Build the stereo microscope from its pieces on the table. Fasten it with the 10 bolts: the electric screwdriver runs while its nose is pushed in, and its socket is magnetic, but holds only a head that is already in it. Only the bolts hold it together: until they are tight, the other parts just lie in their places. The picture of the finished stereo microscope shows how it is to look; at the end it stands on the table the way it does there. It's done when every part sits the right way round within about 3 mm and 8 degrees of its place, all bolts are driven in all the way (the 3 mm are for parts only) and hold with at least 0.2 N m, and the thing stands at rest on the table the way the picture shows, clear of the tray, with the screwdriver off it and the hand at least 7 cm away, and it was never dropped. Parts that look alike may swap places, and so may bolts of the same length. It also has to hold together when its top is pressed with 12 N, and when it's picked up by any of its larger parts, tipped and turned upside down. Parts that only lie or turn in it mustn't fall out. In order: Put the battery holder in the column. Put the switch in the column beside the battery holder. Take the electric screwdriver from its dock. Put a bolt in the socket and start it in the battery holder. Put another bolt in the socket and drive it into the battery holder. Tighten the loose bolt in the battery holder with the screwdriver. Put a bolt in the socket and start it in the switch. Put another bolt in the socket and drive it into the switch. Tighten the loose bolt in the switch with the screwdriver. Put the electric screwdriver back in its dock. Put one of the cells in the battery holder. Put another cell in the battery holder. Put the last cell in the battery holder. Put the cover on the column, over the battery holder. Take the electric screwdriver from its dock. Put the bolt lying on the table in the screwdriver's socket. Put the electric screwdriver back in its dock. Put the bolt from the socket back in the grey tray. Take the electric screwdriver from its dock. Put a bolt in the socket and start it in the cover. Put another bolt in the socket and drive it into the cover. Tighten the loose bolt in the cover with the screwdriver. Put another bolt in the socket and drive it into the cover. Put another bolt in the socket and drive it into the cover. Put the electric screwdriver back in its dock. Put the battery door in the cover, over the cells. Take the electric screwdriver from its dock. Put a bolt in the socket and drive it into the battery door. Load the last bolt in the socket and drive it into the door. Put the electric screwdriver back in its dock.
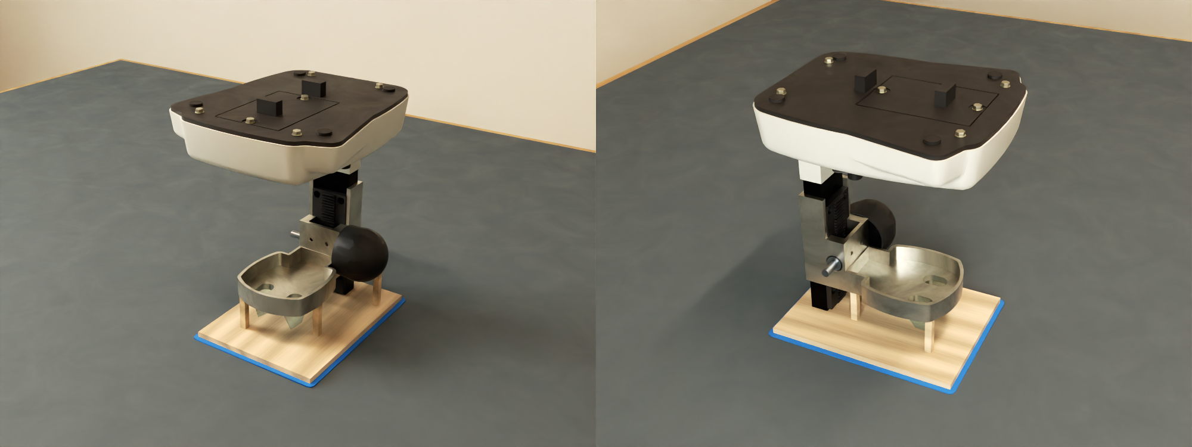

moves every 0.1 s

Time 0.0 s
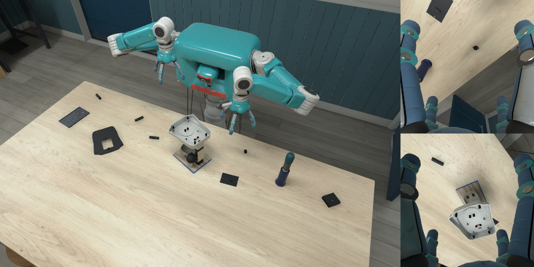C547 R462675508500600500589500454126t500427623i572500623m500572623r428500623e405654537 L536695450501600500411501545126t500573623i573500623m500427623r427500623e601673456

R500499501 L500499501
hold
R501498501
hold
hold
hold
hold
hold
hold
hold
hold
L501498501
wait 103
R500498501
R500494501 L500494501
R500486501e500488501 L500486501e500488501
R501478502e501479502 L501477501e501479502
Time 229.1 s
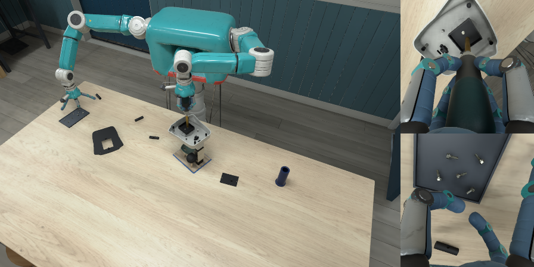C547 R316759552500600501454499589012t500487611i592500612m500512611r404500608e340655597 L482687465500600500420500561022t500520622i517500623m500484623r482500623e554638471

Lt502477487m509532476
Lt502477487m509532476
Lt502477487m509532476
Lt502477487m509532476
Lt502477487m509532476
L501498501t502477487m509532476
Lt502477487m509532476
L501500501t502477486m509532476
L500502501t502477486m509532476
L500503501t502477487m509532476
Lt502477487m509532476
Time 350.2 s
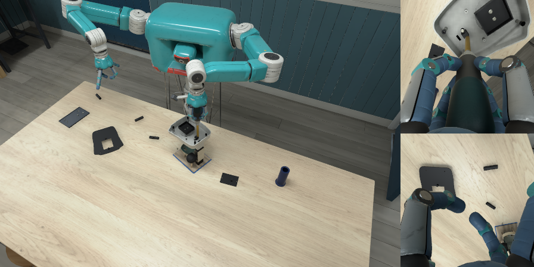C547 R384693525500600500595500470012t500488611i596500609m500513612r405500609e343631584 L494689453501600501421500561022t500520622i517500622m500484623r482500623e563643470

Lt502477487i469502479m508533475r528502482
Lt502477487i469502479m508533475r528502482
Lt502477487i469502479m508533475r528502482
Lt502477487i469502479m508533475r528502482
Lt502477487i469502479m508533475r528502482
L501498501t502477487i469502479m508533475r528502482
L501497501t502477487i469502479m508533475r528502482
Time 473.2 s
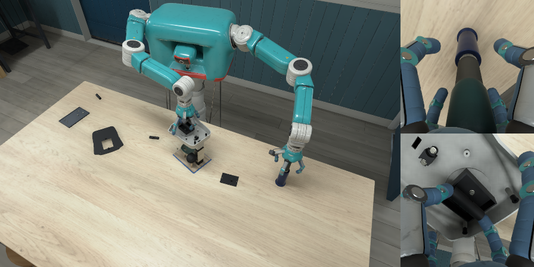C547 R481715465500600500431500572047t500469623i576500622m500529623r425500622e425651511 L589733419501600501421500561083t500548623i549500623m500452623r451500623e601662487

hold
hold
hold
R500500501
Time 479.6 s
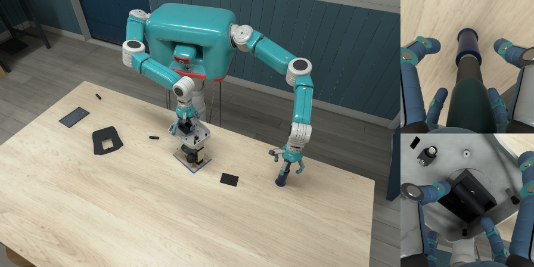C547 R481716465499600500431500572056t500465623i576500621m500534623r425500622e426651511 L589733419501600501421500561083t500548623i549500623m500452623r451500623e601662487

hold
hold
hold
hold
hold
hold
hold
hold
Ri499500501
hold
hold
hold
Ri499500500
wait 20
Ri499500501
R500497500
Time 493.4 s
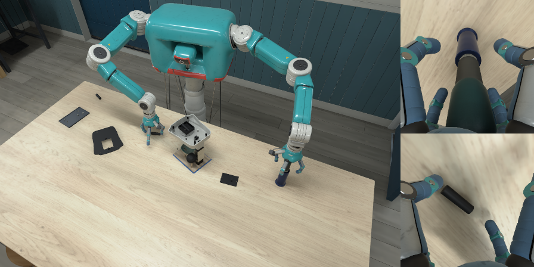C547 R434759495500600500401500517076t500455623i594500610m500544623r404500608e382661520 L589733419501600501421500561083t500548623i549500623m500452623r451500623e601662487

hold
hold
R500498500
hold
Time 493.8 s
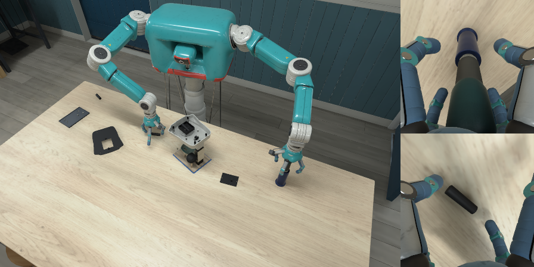C547 R434759495500600500401500517076t500455623i594500610m500544623r404500608e383661520 L589733419501600501421500561083t500548623i549500623m500452623r451500623e601662487

hold
hold
hold
hold
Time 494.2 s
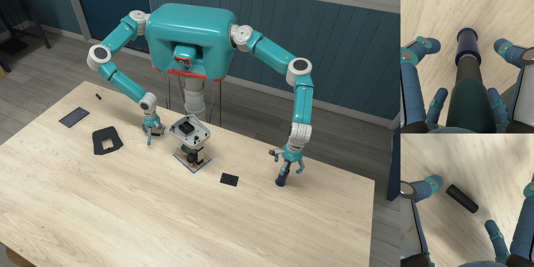C547 R434759495500600500401500517076t500455623i594500610m500544623r404500608e383661520 L589733419501600501421500561083t500548623i549500623m500452623r451500623e601662487

hold
hold
hold
hold
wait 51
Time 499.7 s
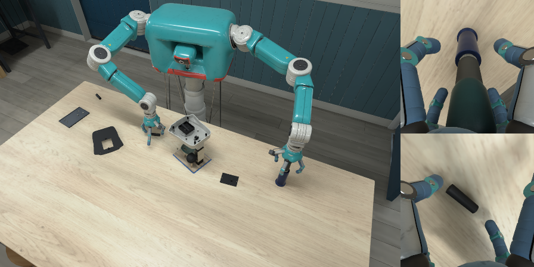C547 R434759495500600500401500517076t500455623i594500610m500544623r404500608e383661520 L589733419501600501421500561083t500548623i549500623m500452623r451500623e601662487

R501499502498500501500
R501501506491500502500
R502504509487499503500
R502506508489499502500
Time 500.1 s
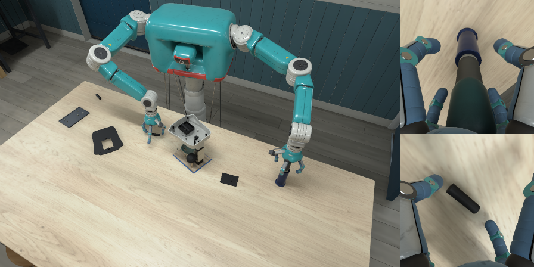C547 R434760496497599489401499516076t500455623i594500610m500544623r404500608e383661520 L589733419501600501421500561083t500548623i549500623m500452623r451500623e601662487

R502507505493500501500
R501507502
R501505501499500500500e503503499
hold
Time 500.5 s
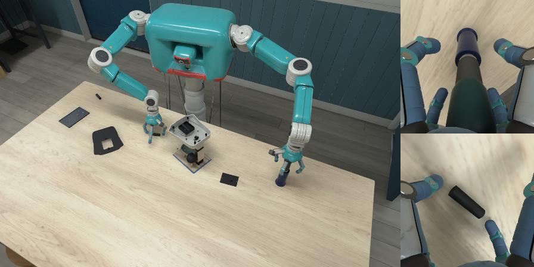C547 R435763497496599483401499517076t500455623i594500610m500544623r404500608e383664520 L589733419501600501421500561083t500548623i549500623m500452623r451500623e601662487

R500499500
R500499501
hold
Rt500504500i502500498m500497500
Rt500512500m500488500
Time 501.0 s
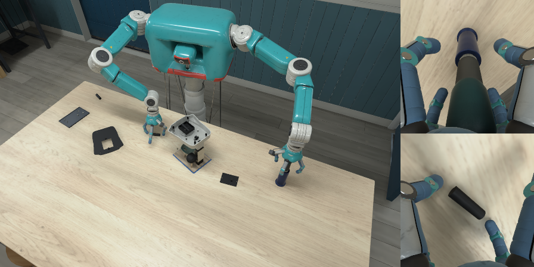C547 R435764497497598483401499516075t500456623i594500610m500544623r404500608e383664520 L589733419501600501421500561083t500548623i549500623m500452623r451500623e601662487

hold
Rt500512500m500488500
Rt500503500m500498500
Rt500504499i502500499m500493498r501500501
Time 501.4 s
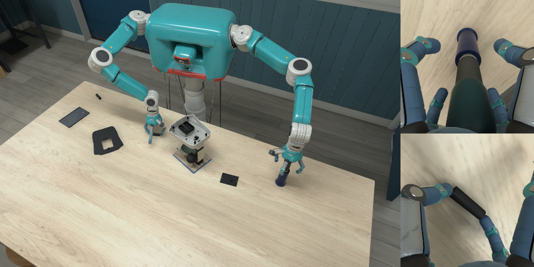C547 R435764497497598483401499516051t500468623i594500611m500533623r404500608e383664520 L589733419501600501421500561083t500548623i549500623m500452623r451500623e601662487

Rt500507498i499500501m500488497r504500504
Rt500508498i495500504m500487497r506500505
Rt500508498m500489497r506500505
Rt500508498i494500504r505500504
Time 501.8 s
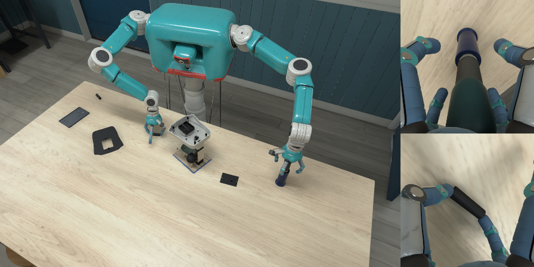C547 R435764497497598483401499516048t500469623i591500613m500530623r408500613e383664520 L589733419501600501421500561083t500548623i549500623m500452623r451500623e601662487

Ri495500504r505500504
Ri494500504r505500504
Ri494500504r505500504
Ri497500502
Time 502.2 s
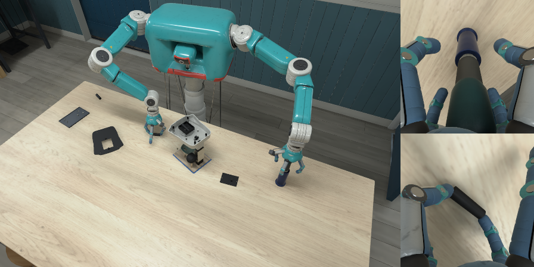C547 R435764497497598483401499516047t500470623i585500617m500530623r411500614e383664520 L589733419501600501421500561083t500548623i549500623m500452623r451500623e601662487

Ri497500501
Ri498500501r504500503
hold
Ri496500502
Ri497500502
hold
Ri498500501
Ri500500499
Ri501500499
Ri499500500
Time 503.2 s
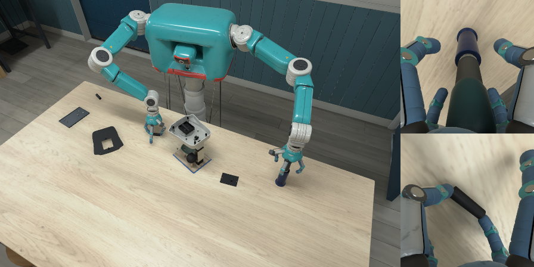C547 R435764497497599483401499516047t500470623i578500621m500530623r412500615e383664520 L589733419501600501421500561083t500548623i549500623m500452623r451500623e601662487

R500494500i497500501
R500488499
R502479498
R505470498500501499500
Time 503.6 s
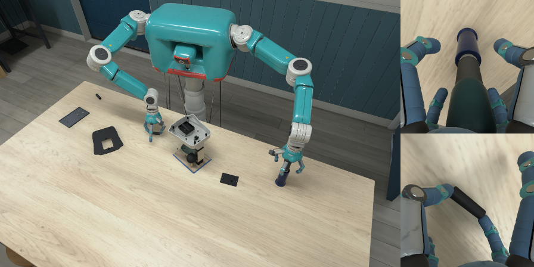C547 R435759497497598483401499516047t500470623i575500622m500530623r415500617e383661520 L589733419501600501421500561083t500548623i549500623m500452623r451500623e601662487

R507460494501503498500
R509454490503504498500
R511450489504505497500e502466500
R512449490504506497500 Le500500500
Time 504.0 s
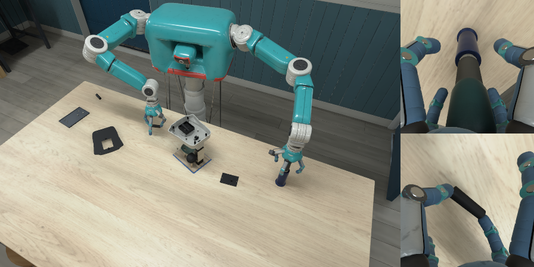C547 R439741493499599487402502522047t500470623i575500622m500530623r415500618e382648520 L589733419501600501421500561083t500548623i549500623m500452623r451500623e601661487

R515451486504508496500
R518455484506509496500
R522453479506509495500e514479496
R525456480507510495500
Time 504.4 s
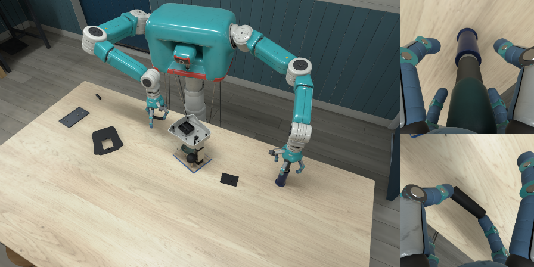C547 R447721486504600494406506534047t500470623i575500622m500530623r415500618e385638519 L589733419501600501421500561083t500548623i549500623m500452623r451500623e601662487

R526462478508512495500
R528470474509513495500
R534478470511515495500
R538484469512516494500
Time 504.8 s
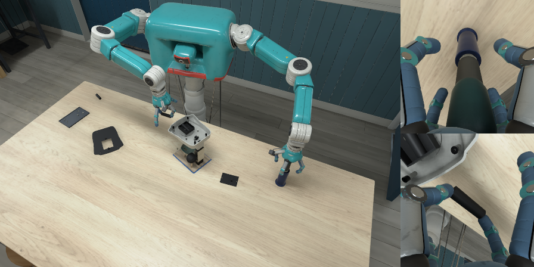C547 R459708475512599507416506553047t500470623i575500622m500530623r415500618e397638515 L589733419501600501421500561083t500548623i549500623m500452623r451500623e601662487

R536489470511515495500
R530492472510514496500t500508498
R524494476509512497500
R518497481507509498500
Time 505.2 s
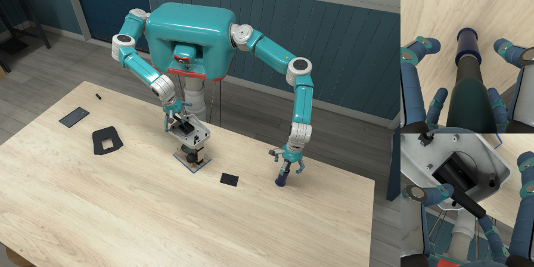C547 R472705465520596519427502569047t500470623i575500622m500530623r415500618e419645511 L589733419501600501421500561083t500548623i549500623m500452623r451500623e601661487

R511498487504506499500
R505498494
hold
hold
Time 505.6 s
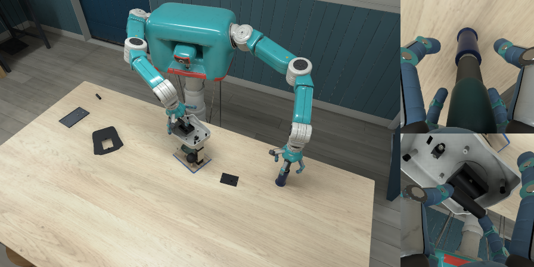C547 R476704460523595523432499574047t500470623i575500622m500530623r415500618e428648511 L589733419501600501421500561083t500548623i549500623m500452623r451500623e601662487

hold
hold
hold
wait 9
L500499501
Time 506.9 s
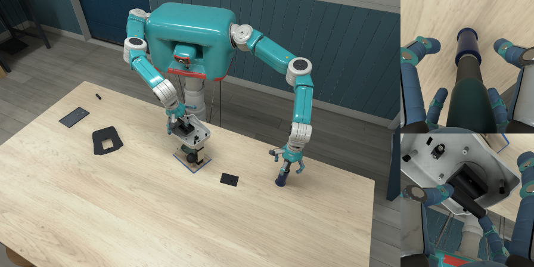C547 R476704460523595522432499574047t500470623i575500622m500530623r415500618e428648511 L589733419501600501421500561083t500548623i549500623m500452623r451500623e601662487

L500498501
Le503505501
R500497501
R500497501e499507500 Le504509502
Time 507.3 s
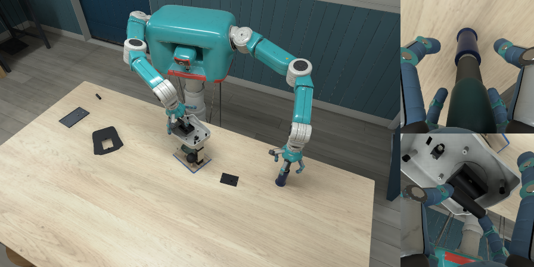C547 R476704460523595522432499574047t500470623i575500622m500530623r415500618e427649511 L589733419501600501421500561083t500548623i549500623m500452623r451500623e602663488

Le504511502
hold
R501497501e501506500 Le503508501
R501499501 L500499500
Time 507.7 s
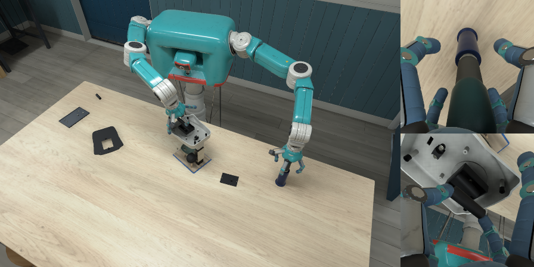C547 R476705460523595522432499574047t500470623i575500622m500530623r415500618e427652511 L589733419501600501421500561083t500548623i549500623m500452623r451500623e603667488

L500500501
hold
hold
hold
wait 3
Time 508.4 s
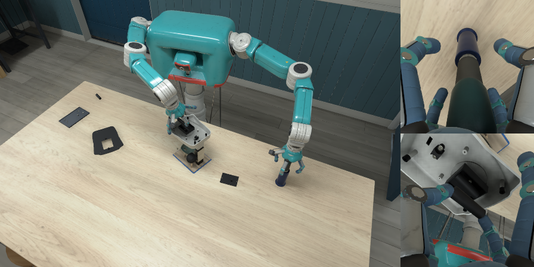C547 R476705460523595522432499574047t500470623i575500622m500530623r415500618e427653511 L589733419501600501421500561083t500548623i549500623m500452623r451500623e603667488

hold
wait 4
R500498500
hold
hold
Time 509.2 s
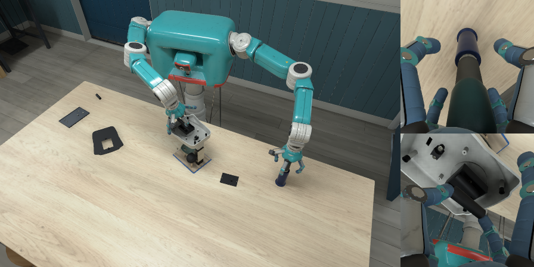C547 R476705460523595522432499574047t500470623i575500622m500530623r415500618e427653511 L589733419501600501421500561083t500548623i549500623m500452623r451500623e603667488

hold
hold
hold
hold
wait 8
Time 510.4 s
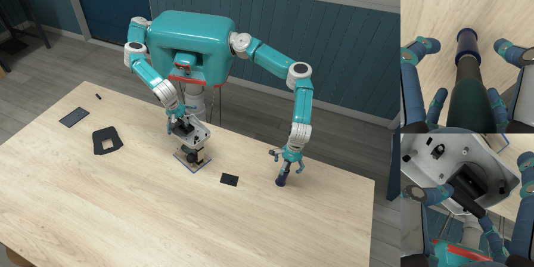C547 R476704460523595522432499574047t500470623i575500622m500530623r415500618e427653511 L589733419501600501421500561083t500548623i549500623m500452623r451500623e603667488

hold
hold
hold
hold
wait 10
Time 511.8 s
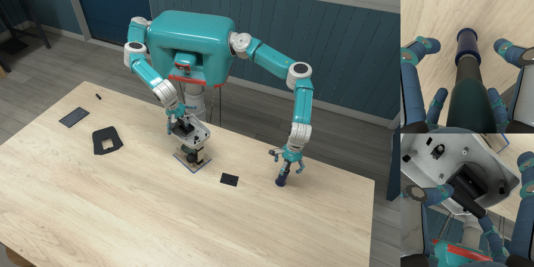C547 R476704460523595522432499574047t500470623i575500622m500530623r415500618e427653511 L589733419501600501421500561083t500548623i549500623m500452623r451500623e603667488

hold
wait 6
Rm500490498
hold
hold
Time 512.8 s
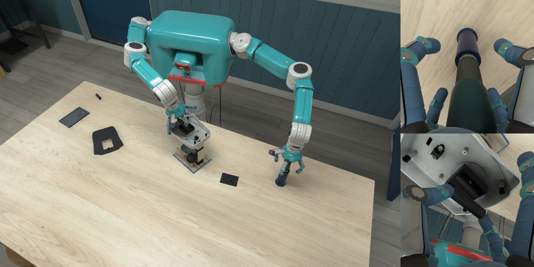C547 R476704460523595522432499574047t500470623i575500622m500531623r415500618e427653511 L589733419501600501421500561083t500548623i549500623m500452623r451500623e603667488

Rm500489497
hold
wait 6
L500495501
L500490501
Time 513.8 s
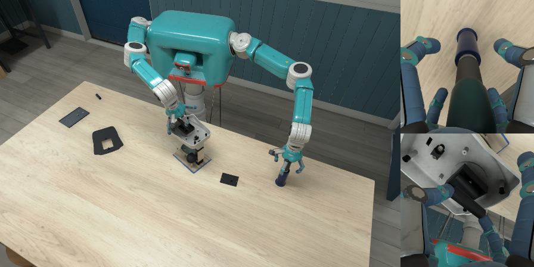C547 R476705460523595522432499574047t500470623i575500622m500531623r415500618e427653511 L589733419501600501421500561083t500548623i549500623m500452623r451500623e603667488

L500481500
L500473500
L500470501
L500470501
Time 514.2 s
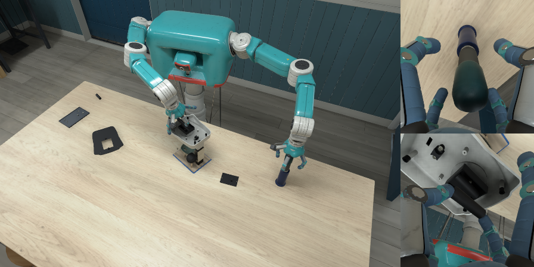C547 R476705460523595522432499574047t500470623i575500622m500531623r415500618e427653511 L589725419501600501421500561083t500548623i549500623m500452623r451500623e604663489

L500469501
L499468502
L494469508500499500500
L488472516500497500500
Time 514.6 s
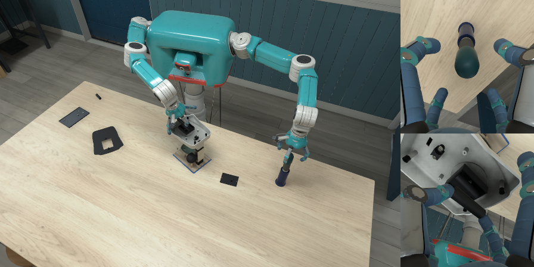C547 R476705460523595522432499574047t500470623i575500622m500531623r415500618e427653511 L588712419501600501420500561083t500548623i549500623m500452623r451500623e605658490

L479478525500495500500
L473484533500494500500
L469488538500494500500
L468487540500493500500
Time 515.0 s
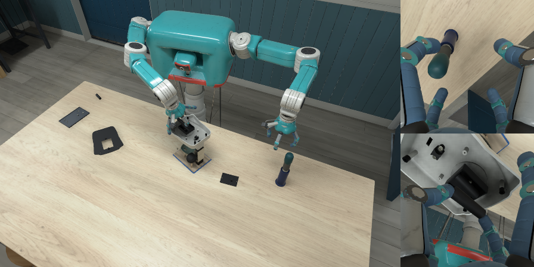C547 R476705460523595522432499574047t500470623i575500622m500531623r415500618e427653511 L577704433501600500416501554083t500548623i549500623m500452623r451500623e610653497

L468488540500493501500
L468488539500493501500
L467488539500493501500
L467488539500493500500
